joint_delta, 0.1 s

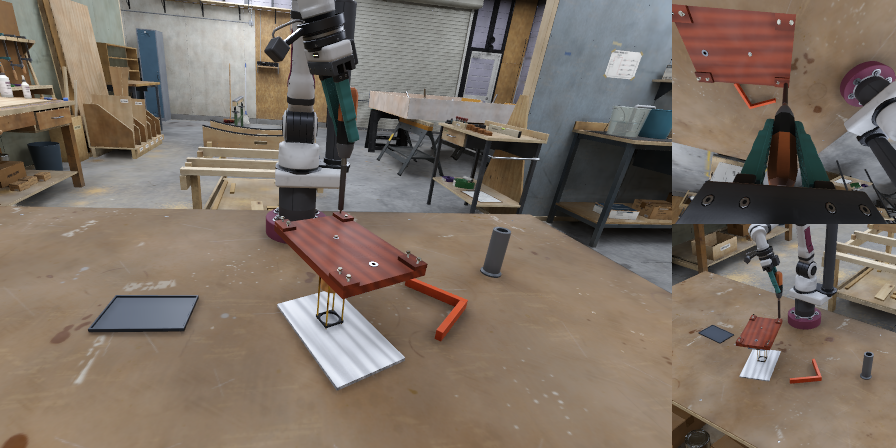R joints 3 6 97 -14 104 -150, 309 60 324, -13 33 -93, -93 -36 0, 29. Camera 910 -54 407, -91 16 -38, 15 99 7

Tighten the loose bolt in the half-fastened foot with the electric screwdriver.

R499500506504491503471
